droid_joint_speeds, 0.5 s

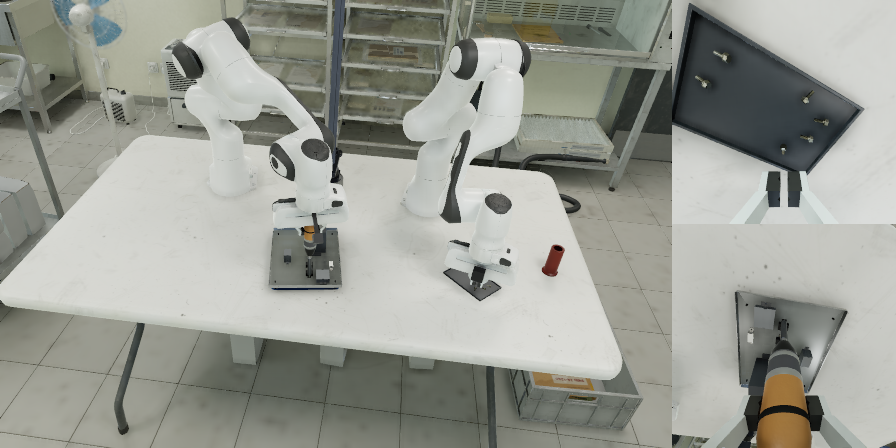R joints -1 28 43 109 -18 61 -149, 519 12 194, -15 -6 -99, 34 -94 1, 35. L joints -31 21 10 145 -15 15 -24, 485 497 42, -1 0 -100, 30 95 0, 6. Camera 1648 196 1075, -80 -8 -60, -13 99 4

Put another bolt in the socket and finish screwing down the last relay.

[0.00, 0.01, 0.00, 0.00, -0.01, -0.01, 0.00, 1.00, 0.00, 0.00, 0.00, 0.00, 0.00, 0.00, 0.00, 0.90]
